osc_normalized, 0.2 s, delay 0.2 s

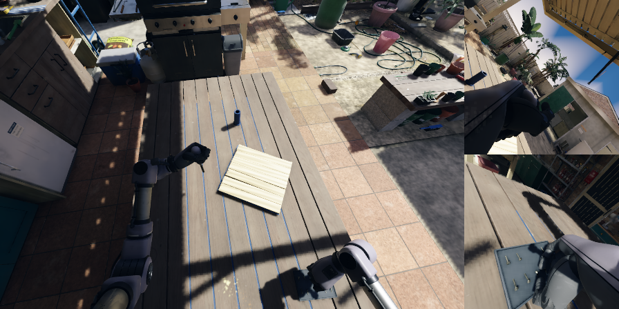R 139 -337 775, 0 0 -100, -64 77 0, 6, tips 15 32 108, 22 61 110, 5 44 74, -11 40 66, -27 38 59. L 516 73 1066, -35 -93 12, -94 34 -7, 0, tips 36 -61 104, 21 -35 71, 5 -34 70, -10 -31 64, -26 -32 58. Base. Head 0 60. Camera 227 0 1588, 50 0 -87, 0 -100 0

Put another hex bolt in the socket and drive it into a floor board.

[-0.001, 0.018, -0.012, 0.002, -0.001, -0.013, 0.88, 0.000, 0.000, 0.000, 0.000, 0.000, 0.000, 0.000, 0.000, 0.000, 0.000, 0.000, 0.000, 0.000, 0.000, 0.000, 0.000, 0.000, 0.000, 0.000, 0.000, 0.000, 1.00, 0.000, 0.000, 0.000, 0.000, 0.000, 0.000, 0.000, 0.000, 0.000, 0.000, 0.000, 0.000, 0.000, 0.000, 0.000, 0.000, 0.000, 0.000, 0.000, 0.000]
